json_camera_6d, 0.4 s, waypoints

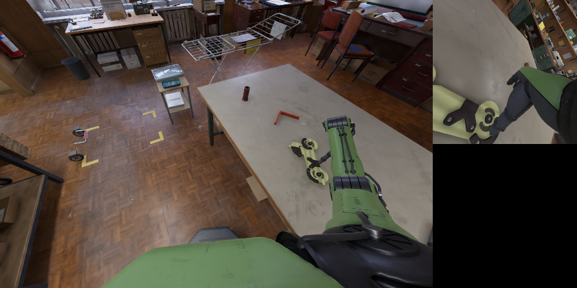R 554 100 682, -14 80 58, 96 26 -12, 72, tips 15 -12 123, 15 106 124, 6 43 74, -10 40 66. Base. Head -5 54. Camera 1448, 0 -59 -81
{"arm": {"position": [0.554, 0.100, 0.682], "rotation": [0.250, -0.542, 0.803, 0.958, 0.257, -0.125], "gripper": 0.072, "thumb": [0.015, -0.012, 0.123], "index": [0.015, 0.106, 0.124], "middle": [0.006, 0.043, 0.074], "ring": [-0.010, 0.040, 0.066]}, "base": [0.000, 0.000, 0.000], "head": [-0.086, 0.941]}

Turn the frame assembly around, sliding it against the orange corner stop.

{"arm": {"position": [0.578, 0.118, 0.670], "rotation": [0.309, -0.509, 0.803, 0.942, 0.279, -0.186], "gripper": 0.072, "thumb": [0.015, -0.012, 0.123], "index": [0.015, 0.106, 0.124], "middle": [0.006, 0.043, 0.074], "ring": [-0.010, 0.040, 0.066]}, "base": [0.000, 0.000, 0.117], "head": [-0.087, 0.940]}
